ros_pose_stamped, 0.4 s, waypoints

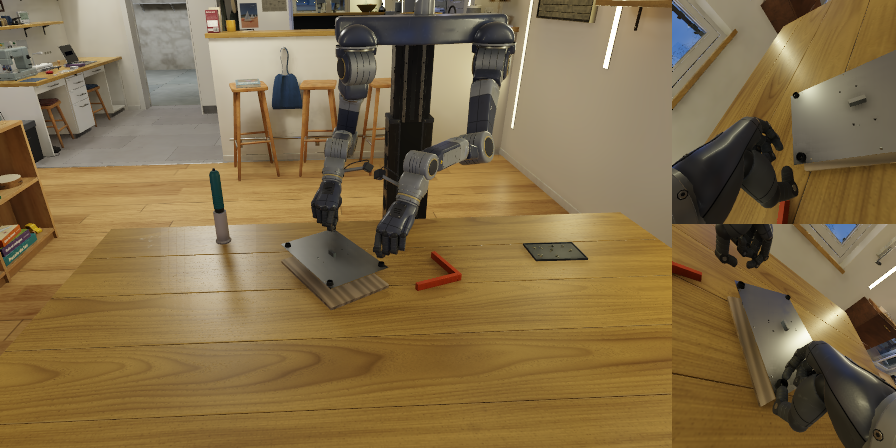R 369 -305 68, 4 -1 -100, 95 -31 4, 3, tips 17 33 107, 19 58 108, 7 43 69, -10 41 61, -21 40 55. L 573 -171 95, -1 -1 -100, -78 63 0, 14, tips 18 -26 106, 17 -68 108, 7 -44 74, -10 -40 66, -21 -39 59. Base. Camera 1568 -333 677, -90 3 -44, 4 100 -2
right_pose: {position: {x: 0.3692, y: -0.3049, z: 0.0676}, orientation: {x: 0.808, y: 0.589, z: 0.015, w: 0.015}}
right_gripper: {position: 0.0033}
right_thumb: {thumb_x: 0.0172, thumb_y: 0.0325, thumb_z: 0.1071}
right_index: {index_x: 0.0185, index_y: 0.0583, index_z: 0.1083}
right_middle: {middle_x: 0.0067, middle_y: 0.0434, middle_z: 0.0686}
right_ring: {ring_x: -0.0101, ring_y: 0.0410, ring_z: 0.0611}
right_little: {little_x: -0.0210, little_y: 0.0399, little_z: 0.0552}
left_pose: {position: {x: 0.5732, y: -0.1713, z: 0.0949}, orientation: {x: 0.431, y: -0.902, z: 0.002, w: 0.007}}
left_gripper: {position: 0.0143}
left_thumb: {thumb_x: 0.0176, thumb_y: -0.0264, thumb_z: 0.1064}
left_index: {index_x: 0.0171, index_y: -0.0679, index_z: 0.1076}
left_middle: {middle_x: 0.0066, middle_y: -0.0435, middle_z: 0.0739}
left_ring: {ring_x: -0.0097, ring_y: -0.0405, ring_z: 0.0656}
left_little: {little_x: -0.0209, little_y: -0.0390, little_z: 0.0595}
base: {forward: 0.0000, left: 0.0000, turn_left: 0.000}

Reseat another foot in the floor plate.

right_pose: {position: {x: 0.3688, y: -0.3051, z: 0.0619}, orientation: {x: 0.808, y: 0.589, z: -0.005, w: 0.009}}
right_gripper: {position: 0.0004}
right_thumb: {thumb_x: 0.0170, thumb_y: 0.0345, thumb_z: 0.1060}
right_index: {index_x: 0.0193, index_y: 0.0553, index_z: 0.1069}
right_middle: {middle_x: 0.0066, middle_y: 0.0434, middle_z: 0.0695}
right_ring: {ring_x: -0.0101, ring_y: 0.0402, ring_z: 0.0614}
right_little: {little_x: -0.0214, little_y: 0.0393, little_z: 0.0552}
left_pose: {position: {x: 0.5727, y: -0.1714, z: 0.0946}, orientation: {x: 0.431, y: -0.902, z: 0.002, w: 0.007}}
left_gripper: {position: 0.0151}
left_thumb: {thumb_x: 0.0175, thumb_y: -0.0264, thumb_z: 0.1073}
left_index: {index_x: 0.0171, index_y: -0.0682, index_z: 0.1081}
left_middle: {middle_x: 0.0066, middle_y: -0.0436, middle_z: 0.0736}
left_ring: {ring_x: -0.0097, ring_y: -0.0403, ring_z: 0.0650}
left_little: {little_x: -0.0209, little_y: -0.0389, little_z: 0.0593}
base: {forward: -0.0005, left: 0.0006, turn_left: 0.000}
